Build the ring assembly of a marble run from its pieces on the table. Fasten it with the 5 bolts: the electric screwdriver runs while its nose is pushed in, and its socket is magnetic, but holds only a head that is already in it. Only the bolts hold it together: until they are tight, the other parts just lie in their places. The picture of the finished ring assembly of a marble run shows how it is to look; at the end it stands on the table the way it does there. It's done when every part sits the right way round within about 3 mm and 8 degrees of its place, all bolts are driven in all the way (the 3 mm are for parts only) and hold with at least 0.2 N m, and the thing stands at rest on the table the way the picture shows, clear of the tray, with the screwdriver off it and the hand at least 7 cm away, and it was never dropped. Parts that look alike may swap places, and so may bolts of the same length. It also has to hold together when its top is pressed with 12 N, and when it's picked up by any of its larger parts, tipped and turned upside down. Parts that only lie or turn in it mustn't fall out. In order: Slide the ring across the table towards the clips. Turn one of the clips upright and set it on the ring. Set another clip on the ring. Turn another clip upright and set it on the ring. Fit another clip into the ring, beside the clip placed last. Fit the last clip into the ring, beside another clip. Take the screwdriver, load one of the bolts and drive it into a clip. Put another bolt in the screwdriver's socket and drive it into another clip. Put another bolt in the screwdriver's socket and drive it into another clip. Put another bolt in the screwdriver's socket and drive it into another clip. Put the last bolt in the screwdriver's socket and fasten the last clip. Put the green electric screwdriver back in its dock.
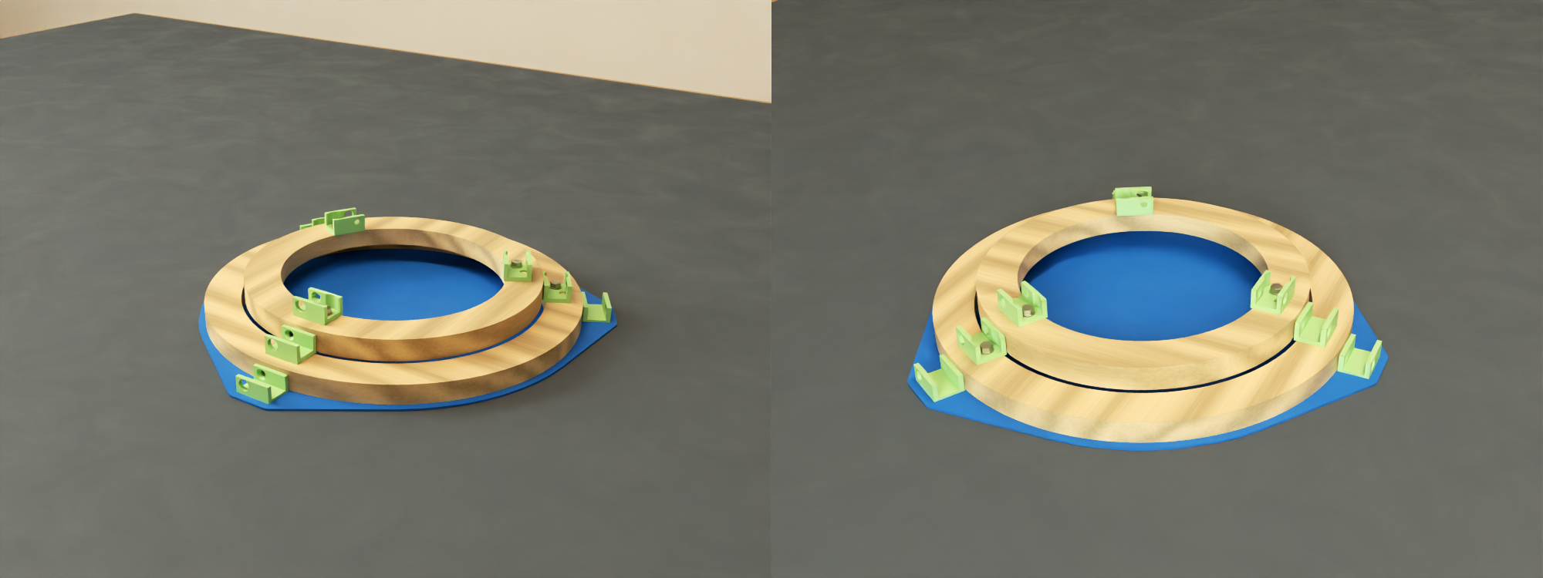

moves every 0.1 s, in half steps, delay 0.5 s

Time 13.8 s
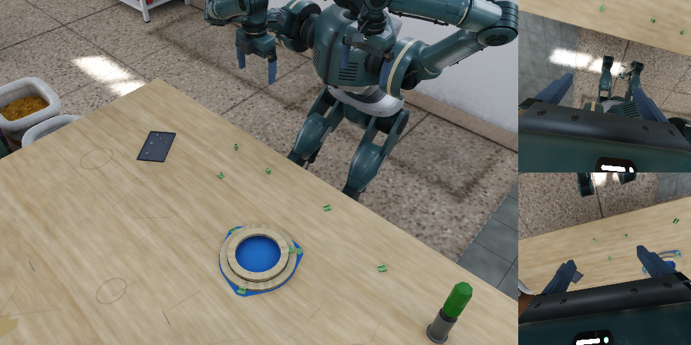C546 R489676522501600500571500430110e460655582 L561663496500600500429500570110e633626490

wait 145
R500496500 L500496500
R500484500e500484500 L500484500e500484500
R500468500e500466500 L500468500e500466500
R500452500e499450501 L500454500e501450499
R500444500e499444501 L500444500e501442499
R500440500e499438499 L500438500e501436499
R500440500e497438500 L500440500e502434496
R500446500e496444498 L500448500e502436493
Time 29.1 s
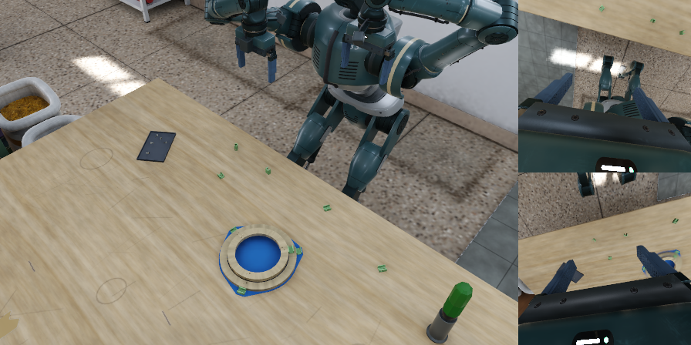C546 R489673522501600500571500430110e460652582 L560659496500600500429500570110e633623491

R500458500e493456498 L500458500e503444492
R500474500e492470497 L500474500e503458492
L500490500
hold
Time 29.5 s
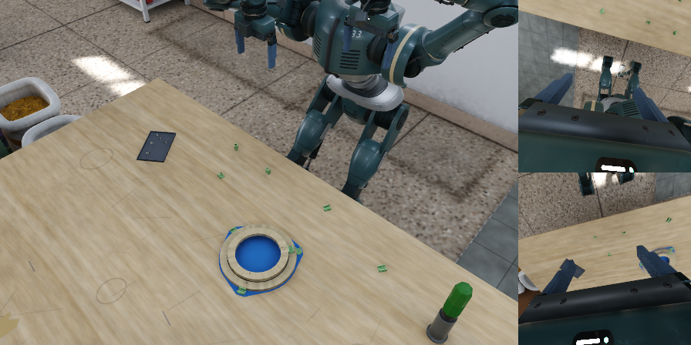C546 R489661522501600500571500430110e461639583 L561647496500600500429500570110e632612491

R500500500
hold
hold
hold
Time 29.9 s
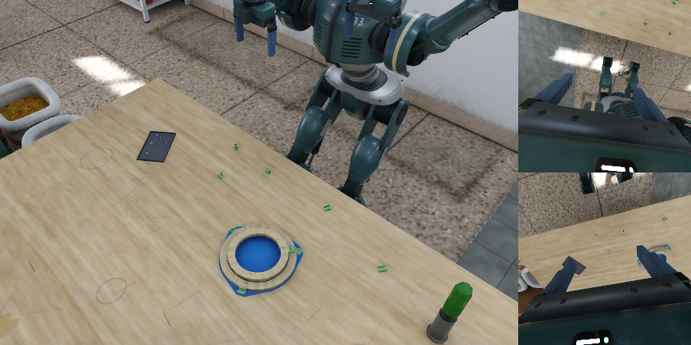C546 R489654522501600500571500430110e460633582 L560641496500600500429500570110e633604491

hold
B502501500
B508506500
B519514500
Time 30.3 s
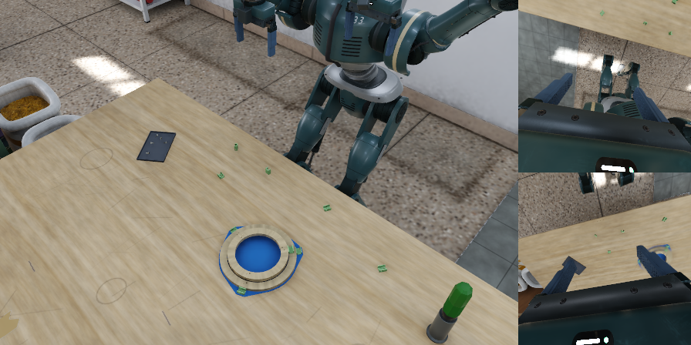C546 R489654522501600500571500430110e460633582 L560641496500600500429500570110e633605491

B530523500
B537529500
B541532500
B541531500
B538529499
B531524499
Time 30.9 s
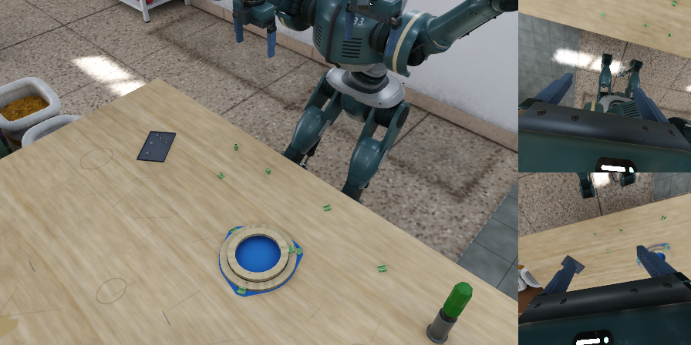C546 R488654516501600500571499430110e459633574 L560641491500600500429500570110e632604482

B522517500
B510508500
hold
hold
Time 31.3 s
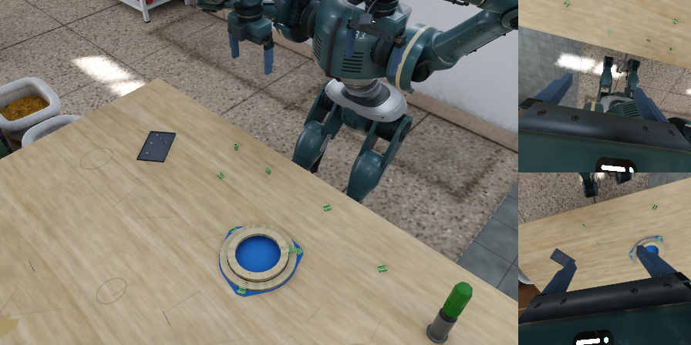C546 R485654494501600500571500430110e456633553 L557641469500600500429500570110e629604461

hold
hold
hold
hold
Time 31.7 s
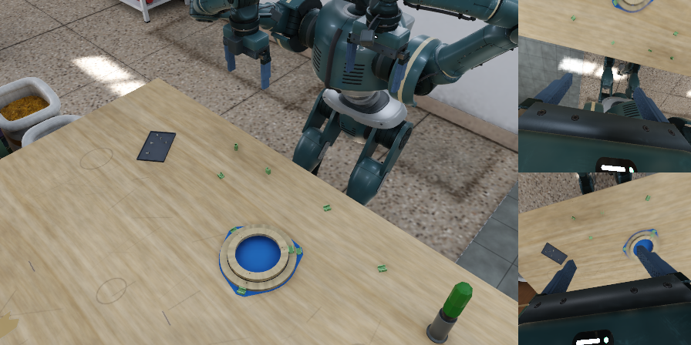C546 R484655484501600501571500429110e455633546 L556641459500600500429500571110e628605453

hold
hold
hold
hold
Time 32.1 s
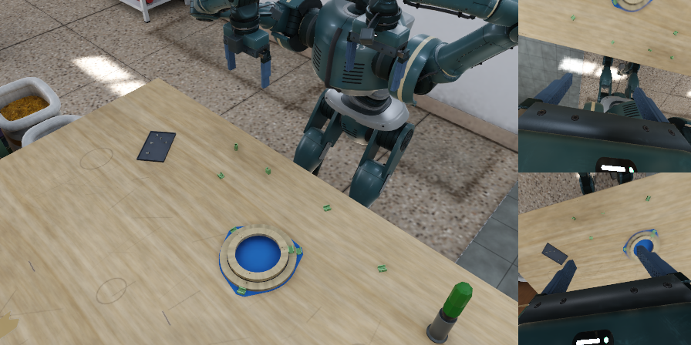C546 R484654485501600500571500429110e455633546 L556641460500600500429500571110e628605454

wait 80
R500500500500500500496
R500506497500502500500
R501514492500504500489e501496501
R501532480500508500500e503490503
R502546472500512500484e507484502
R502560463500514500500e509486498
R501568459500516500482e508496488
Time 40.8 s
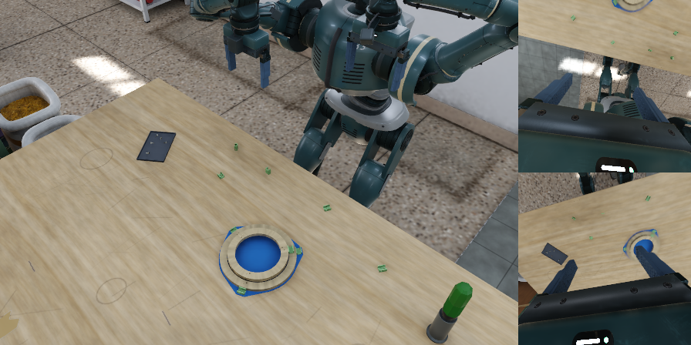C546 R484655485501600500571500429106e455633546 L556641460500600500429500571110e628604454

R501572456500518500500
R503576455500520500486
R503580452497520500500
R503586449497520500491
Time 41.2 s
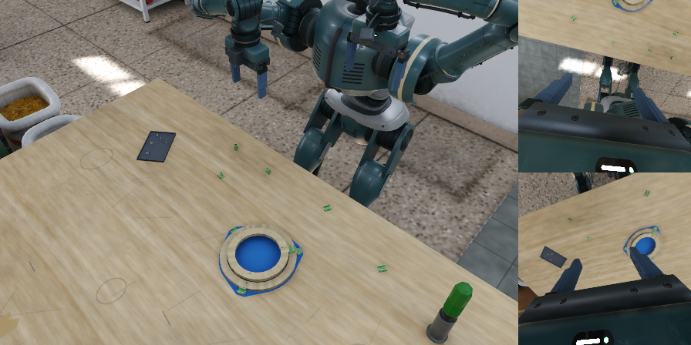C546 R485664480501600501565500424081e456631546 L556641460500600500429500571110e628605454

R503590446500522500500
R502594442500524500493e520538453
R502596439499524501500
R504596441499524501495
